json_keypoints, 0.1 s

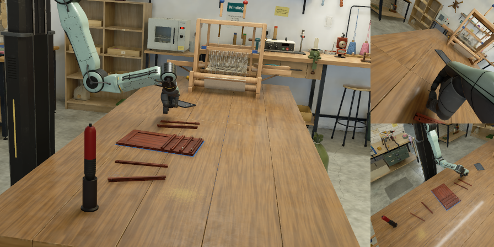R 509 179 28, -3 4 -100, -14 99 4, 0, tips 22 46 128, 25 67 130, 8 52 82, -13 50 73. Base. Camera 1140 -1741 566, -26 93 -28, 96 29 7
{"arm": {"points": [512.0, 174.1, 147.9, 510.3, 168.9, 27.6, 507.5, 188.7, 28.4], "thumb": [21.9, 46.1, 128.1], "index": [24.7, 66.6, 130.2], "middle": [8.4, 52.4, 82.0], "ring": [-13.3, 49.9, 72.7]}, "base": [0.0, 0.0, 0.000]}

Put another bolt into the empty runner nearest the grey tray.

{"arm": {"points": [495.5, 146.4, 153.9, 516.9, 150.2, 35.5, 511.8, 169.8, 37.0], "thumb": [22.0, 48.0, 127.2], "index": [24.7, 64.8, 129.2], "middle": [8.3, 52.1, 82.1], "ring": [-13.2, 49.9, 72.6]}, "base": [0.2, 0.0, 0.000]}
